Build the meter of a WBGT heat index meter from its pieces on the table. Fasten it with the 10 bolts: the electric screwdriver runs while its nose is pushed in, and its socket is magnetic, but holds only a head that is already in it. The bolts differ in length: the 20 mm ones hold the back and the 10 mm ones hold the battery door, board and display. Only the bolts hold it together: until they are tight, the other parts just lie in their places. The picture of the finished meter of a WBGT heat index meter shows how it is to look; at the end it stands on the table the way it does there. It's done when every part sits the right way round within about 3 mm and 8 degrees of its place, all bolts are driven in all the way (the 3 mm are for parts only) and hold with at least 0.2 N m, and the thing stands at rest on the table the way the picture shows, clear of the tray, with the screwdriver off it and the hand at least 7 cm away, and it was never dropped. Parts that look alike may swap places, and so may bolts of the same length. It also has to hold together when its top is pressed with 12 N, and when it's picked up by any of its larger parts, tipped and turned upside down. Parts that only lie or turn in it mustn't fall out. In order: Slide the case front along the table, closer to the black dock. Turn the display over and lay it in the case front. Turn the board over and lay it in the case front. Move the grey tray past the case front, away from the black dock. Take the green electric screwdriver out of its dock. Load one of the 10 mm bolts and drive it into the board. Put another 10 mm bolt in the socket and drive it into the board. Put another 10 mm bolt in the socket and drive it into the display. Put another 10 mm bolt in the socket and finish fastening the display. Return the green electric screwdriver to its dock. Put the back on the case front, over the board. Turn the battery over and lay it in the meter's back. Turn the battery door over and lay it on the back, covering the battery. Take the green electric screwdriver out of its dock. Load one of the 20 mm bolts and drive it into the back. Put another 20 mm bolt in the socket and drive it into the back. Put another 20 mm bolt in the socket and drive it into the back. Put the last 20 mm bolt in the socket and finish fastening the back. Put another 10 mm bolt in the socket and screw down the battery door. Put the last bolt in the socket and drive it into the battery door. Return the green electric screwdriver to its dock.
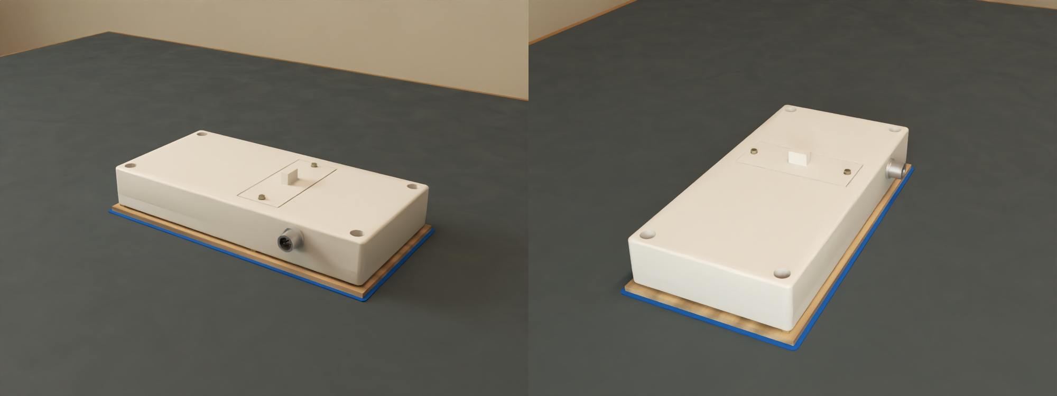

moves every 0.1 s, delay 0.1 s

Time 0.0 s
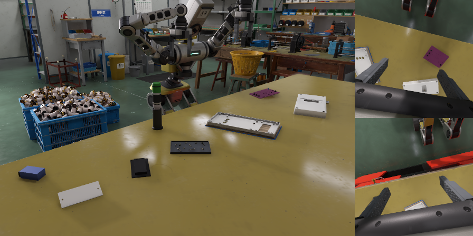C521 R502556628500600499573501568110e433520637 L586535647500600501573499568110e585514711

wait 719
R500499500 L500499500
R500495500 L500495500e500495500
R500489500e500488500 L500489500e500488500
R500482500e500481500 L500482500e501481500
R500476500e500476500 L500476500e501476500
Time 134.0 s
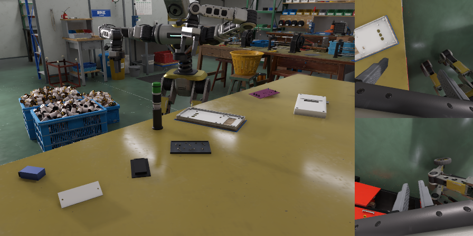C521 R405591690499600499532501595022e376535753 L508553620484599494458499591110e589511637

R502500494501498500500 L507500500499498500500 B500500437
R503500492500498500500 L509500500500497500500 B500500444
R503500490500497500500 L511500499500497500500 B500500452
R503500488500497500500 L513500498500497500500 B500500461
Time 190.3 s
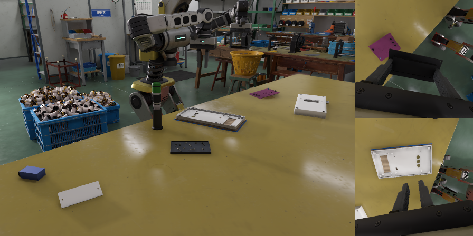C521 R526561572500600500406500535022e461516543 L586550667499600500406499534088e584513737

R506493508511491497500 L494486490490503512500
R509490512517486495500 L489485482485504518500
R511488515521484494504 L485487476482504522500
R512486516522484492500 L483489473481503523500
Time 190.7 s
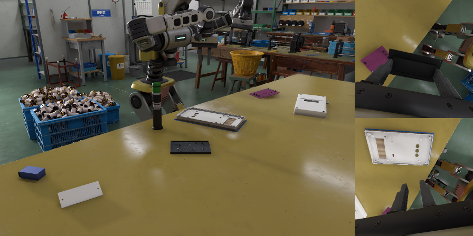C521 R529557576503598520402499518031e461518542 L583545662478596483409486540088e584515738

R512485516523485490504 L483490471481500523500
R512484517523486488500 L482491468482498524500
R513484517523488486504 L482491466482496525500e504514498
R513483517523490485500 L483491466483494524500
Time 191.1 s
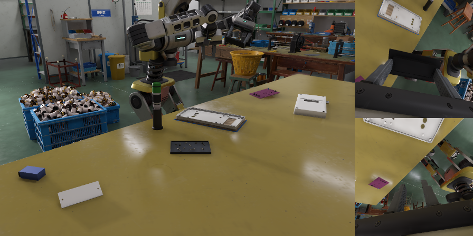C521 R534551584509584553401512498039e461522541 L575541648447574458418467546088e586521738

R513482517523492484505 L483491466484492524500
R514482517522494482500 L483491467484490525500
R515483517522497481504 L484491467486488525500
R514483517521500481500 L484492468488487524500
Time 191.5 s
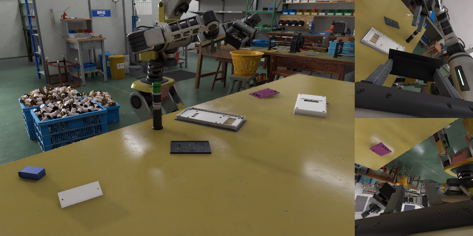C521 R540543591520558579408538495048e460529540 L568537633433539436427450546088e588528737

R515484518520504480512 L484493468489486523500
R518485519520507479500e490515500 L485494471491486522500e502516497
R518488519518509481511 L488496476494488518500
R517490518515511483500 L492498484496491512500
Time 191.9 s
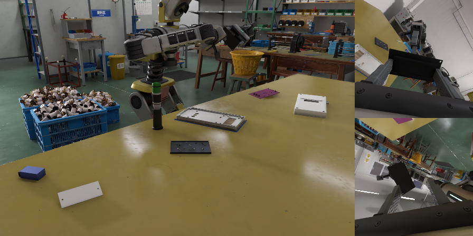C521 R548536599538523590424563516070e457536540 L562534620441506420438433541088e589537736

R514493516511512486503 L495498492498495507500
R510496511507509491500 L497499497
R506498506504505495500
R502500503502502498500
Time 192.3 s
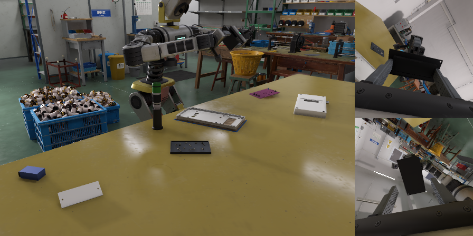C521 R553533605553502585440571536074e455541540 L560533616446499416442429539088e589540734

R500500501
hold
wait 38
R501500502
R505500507501501500500
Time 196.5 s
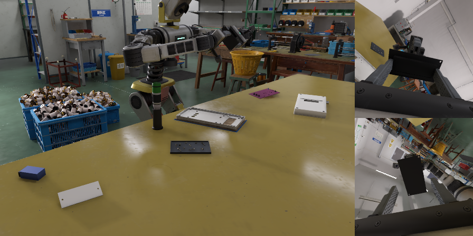C521 R553533606553501585441571537074e455542540 L560533616445499416441429539088e589540734

R508500512
R509500514
R509499513
R509499512
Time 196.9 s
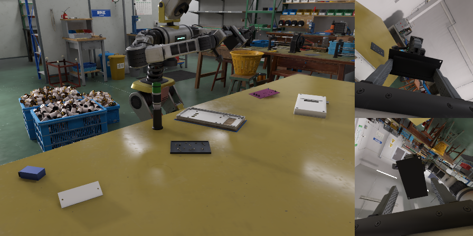C521 R556533610554500584441571538074e459543540 L560533616445499416441429539088e589540734

R508500511501501500500
R506500508
R504500506
R503499505
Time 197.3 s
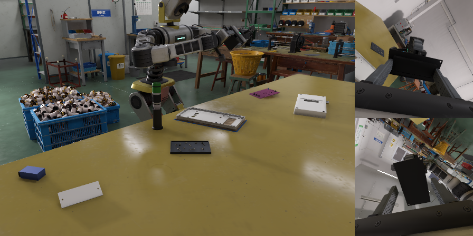C521 R560533615555499584441571539074e464543540 L560533616445499416441429539088e589540734

R503500504
R502500504
R502500503
hold
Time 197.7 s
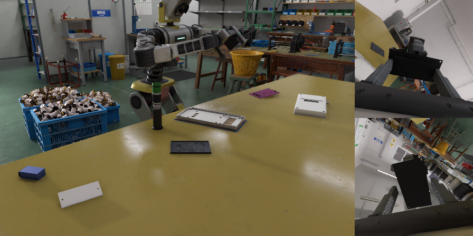C521 R561533617555499584441571539074e466543541 L560533616445499416441429539088e589540734

hold
R500500500500500500460
R500500500500500500460
R500500500500500500460
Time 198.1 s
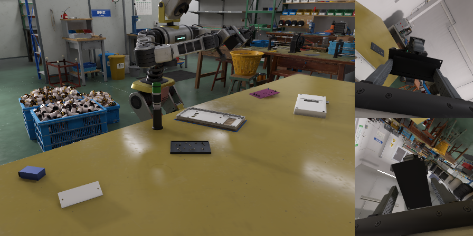C521 R561533617555499584441571539062e466543541 L560533616445499416441429539088e589540734

R500500499500500500490
R500500499500500500490
R500500500500500500490
L500500500500500500500
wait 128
L500500500500500500516
hold
hold
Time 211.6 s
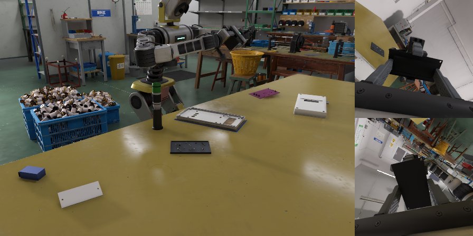C521 R561533617555499584441571539058e466543541 L560533616446499416441429539090e589540734

hold
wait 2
L501500503
L506500511
L512501518
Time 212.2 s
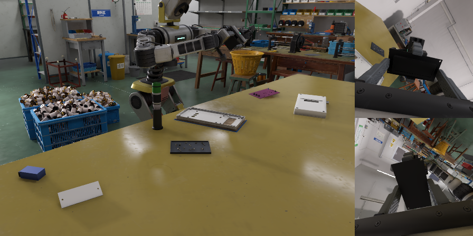C521 R561533617555499584441571539058e466543541 L560533617446499416441429539104e589540735

L517503523500500498500
R498500497 L521510524500501493504
R493500488 L526522523500503482500
R488502480498500499500 L530531521501505474500
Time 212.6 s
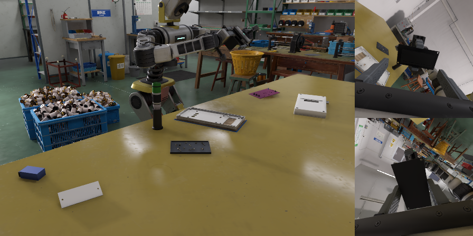C521 R560533616554499584441571539058e466543541 L568536627445504417436434539108e585540743

R488509474491498494500 L531535519503506472500
R491517473484497489500 L531536518504507472500
R496524475479495485500 L532537518505508471500
R500528477476494483500 L532537519506509471500e502493496
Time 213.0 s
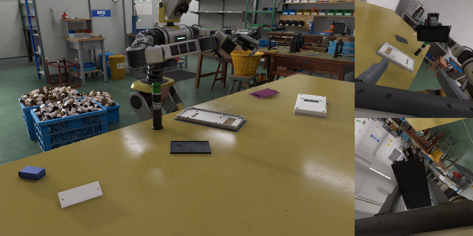C521 R556538605553507585449583525058e458543540 L582552636445531423418464544108e584540745

R501530478475493483500 L533538520507510471500
R501531478474492483500 L534539520509510472500
R502530478474491484500 L535540521511511473500
R501527479474490485500 L536538521512512473500
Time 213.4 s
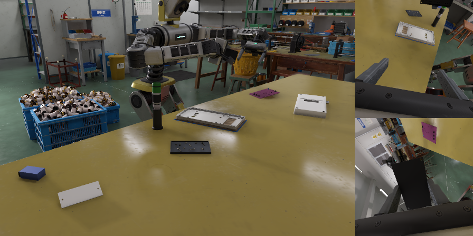C521 R556551595547526584473595485058e459544541 L597569645454561436417494555108e585538743

R501526480474489486500 L536537521513512474500
R501528479474488486500 L536536522515512475500
R501529478474486487500 L536537522516513476500
R501529477474485489500 L534537522517514477500e506496487
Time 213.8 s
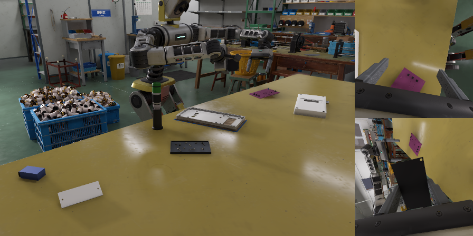C521 R557563586541549577499585447058e462544541 L613585655472587459430511571108e588537738

R501530476475484490500 L530538520519514478500
R500530475475483491500 L526537517519513479500
R500529474475482492500 L519538514519511482500
R500529475475482494500e512495501 L512536510517509485500
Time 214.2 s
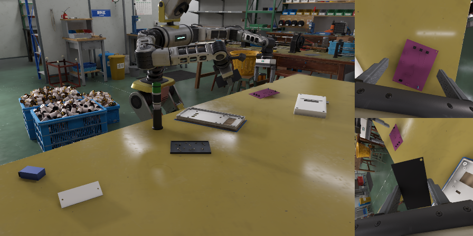C521 R557576575532570563527557423058e467544541 L626601663497599489450508586108e590537732

R500530475476481496500 L506527506513507489500
R500529474476479497500 L502517503508504493500
R501529474476479498500 L500508501504502497500
R501528476477479500500
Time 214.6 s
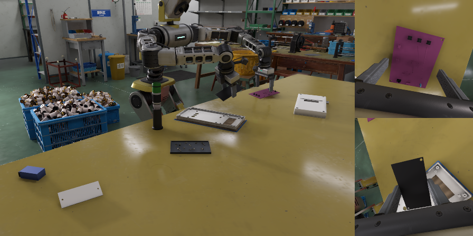C521 R557589564521588542555525420058e473543542 L628612666510599506458499591108e592538726

R500527478477478502500
R500526479478478504500
R499528481480479505500
R499528485483482505500
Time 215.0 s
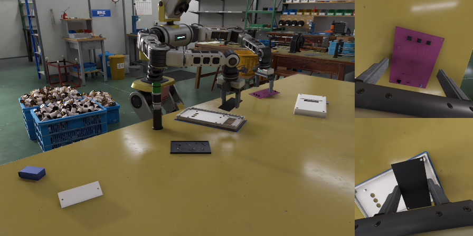C521 R558602554508599515578503438058e480543543 L628612666511599506459499591108e592539726

R499522491488487505500
R499513496493492503500
R499506498
R500501500499499500500
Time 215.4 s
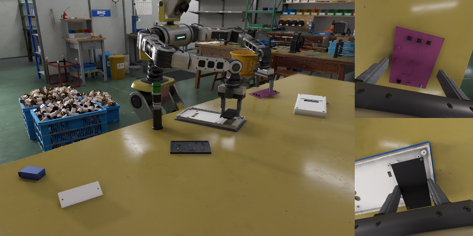C521 R557610551501600500588499452058e485545545 L628612666511599506459499591108e592539726

hold
hold
hold
R500500500
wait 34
R500502500500500501500
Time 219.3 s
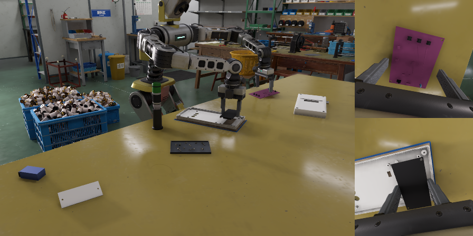C521 R557610551501600500588499452058e485545545 L628612666511599506458499591108e592539726

R499507501500500502500
R498512502501501503500
R499513501501501504500
R499512501500500503500
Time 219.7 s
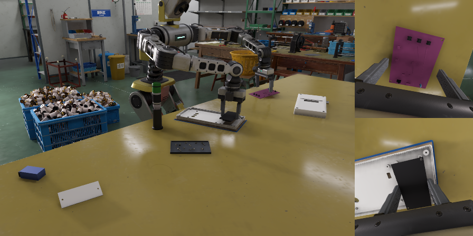C521 R557614551497600501587503452058e487546546 L628612666511599506458499591108e592539726

R499510501500500502500
R500507500
hold
R500502501
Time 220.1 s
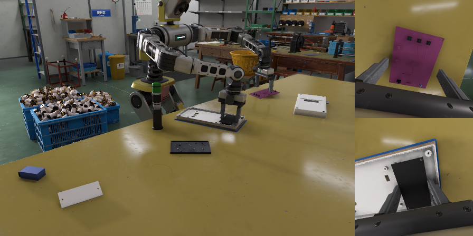C521 R557617551494600501587505452058e489548547 L628612666511599506458499591108e592539726

R500502502
R501502503
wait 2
R501502500
R502502500
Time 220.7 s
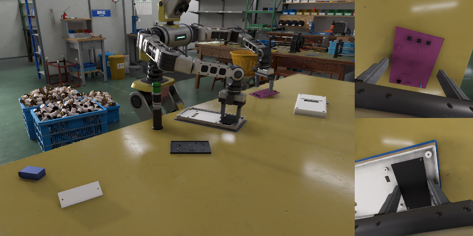C521 R557617552494600501587505452058e489548547 L628612666511599506458499591108e592539726

R502502499
R502502500499500499500
R501503500499500497500
R501504500499500496500
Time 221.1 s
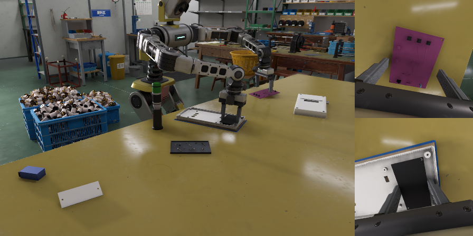C521 R557617552495600501588505452058e489548547 L628612666511599506458499591108e592539726

hold
hold
hold
hold
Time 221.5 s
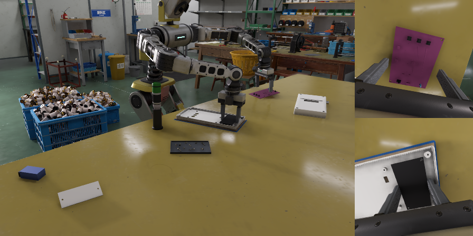C521 R557617552499600500588501452058e487548547 L628611666511599506458499591108e592539726

hold
R501503500
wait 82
R500503500500500500500
hold
hold
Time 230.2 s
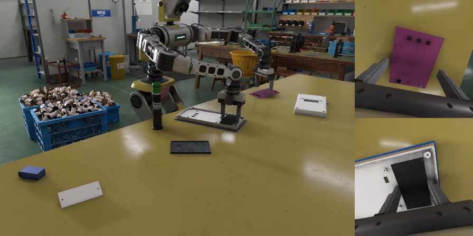C521 R557617552499600500588501452058e487548547 L628612666511599506458499591108e592539726

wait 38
R500503499
R499504498
R499504497
hold
R499504497
R499504498
R499505499
hold
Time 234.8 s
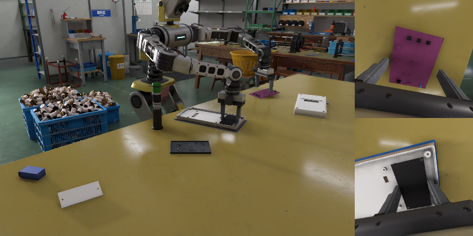C521 R557618551499600500588501452058e487548547 L628612666511599506458499591108e592539726

hold
R499504500
hold
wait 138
L500502500498500499500
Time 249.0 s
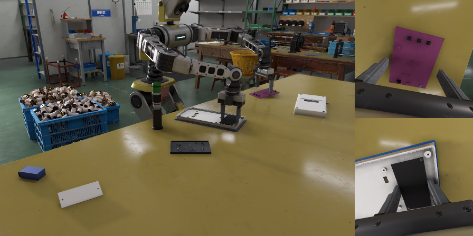C521 R557618551499600500588501452058e487548546 L628612666511599506458499591108e592539726

L501505501493501497500
L501508502491501496500
L501508502493501497500
L501507501496501498500
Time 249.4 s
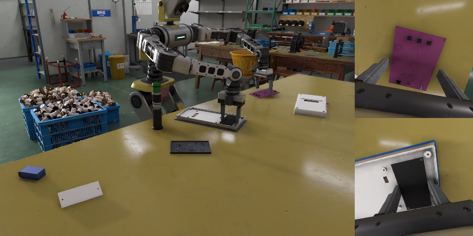C521 R557618551499600500588501452058e487548546 L628614667514599498459508591108e590540731

L500507500
L500506500
L501505500
L501504500
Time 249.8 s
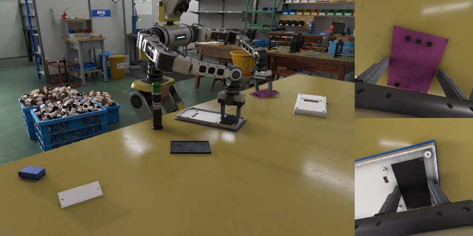C521 R557618551499600500588501452058e487548546 L628616667516599494460512591108e590541732

L501504499
L501503499
L501502498
L501501497
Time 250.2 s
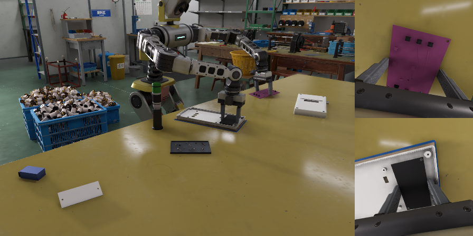C521 R557618551499600500588501452058e487548546 L629618667516599495460511591108e590541732

L501500496
L501500497
hold
L501501499501500501500
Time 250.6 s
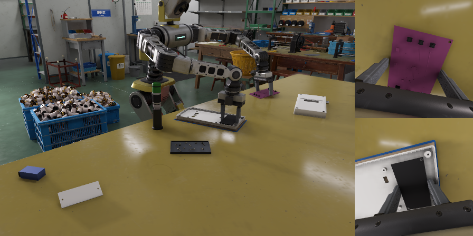C521 R557618551499600500588501452058e487548546 L629618666516599495460511591108e590542731

L501503499504499502500
L501504500507499503500
L500504500507499503500
L500504500506499502500
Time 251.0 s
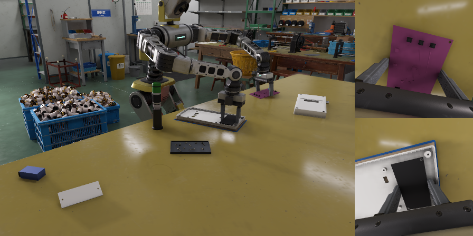C521 R557618551499600500588501452058e487548546 L629619665513599500459505591108e591542727

hold
hold
hold
L500500500500500500460
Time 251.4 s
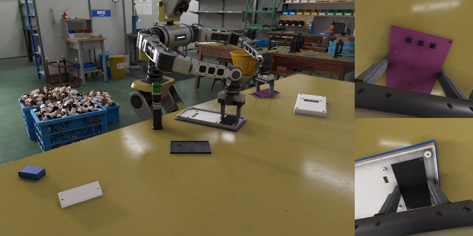C521 R557618551499600500588501452058e487548546 L629620665511599505458500591108e592542724

L500500500500500500460
L500500500500500500460
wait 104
R499504499500500500515
L500494500
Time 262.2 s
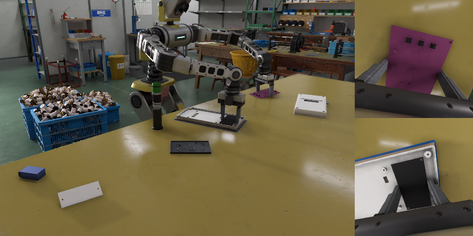C521 R557618551499600500588501452058e487548546 L629620665511599505458500591107e592542724

L501486500
R501503499 L501478499498501502500
L500472498496502504500
R501496499 L498464496491505508500
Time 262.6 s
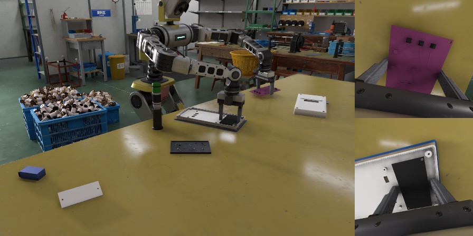C521 R557618552499600500588500452072e486548546 L629614666511599504459501591107e592540725

R501487500 L497456495485507511500
R502476501 L496451495482508513500
R502468503501501499497 L494449495481508514500
R498469511509501497500 L488451491480508514500
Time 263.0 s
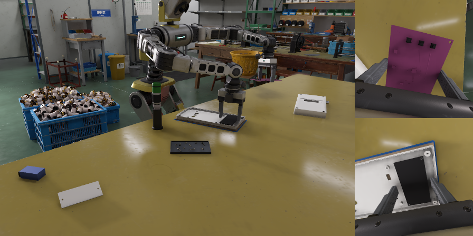C521 R557613552499600500588501452073e486546546 L628596664495599484467514593107e590536732

R496469520519502494497 L482452487478507514500
R494468526525503493500e478496492 L472458484478506514500
R494467530527503492496 L463467481479506514500e494501514
R495464531528504492500e477502495 L458473478481505513500
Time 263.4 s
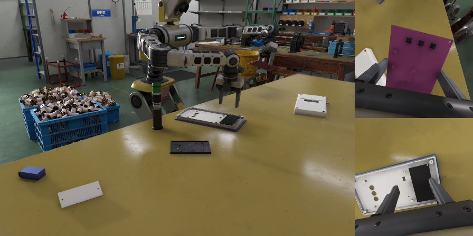C521 R555599559506597524587506451067e480543543 L620576658473585456471537588107e588536738

R494463531528506493496 L456476476482503512500e494502512
R493465530529507495500e478509497 L455481476482503512500
R495461529529508495497 L455478476482502512500e494506511
R494462529528509496500e478509499 L454480477483501512500
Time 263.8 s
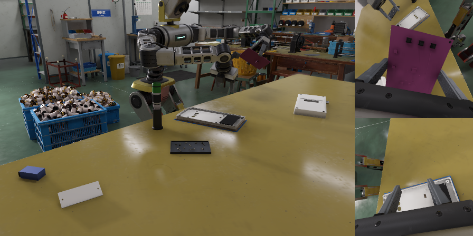C521 R553583573519578560584518449059e470544541 L602564648456564436469556577107e585538743

R494460529528510497496 L455478478484501511500
R494464529528510499500 L456481479485500511500
R496464528528511500493 L457480477485499511500e498506503
R499467528528511501500 L458482475485499511500
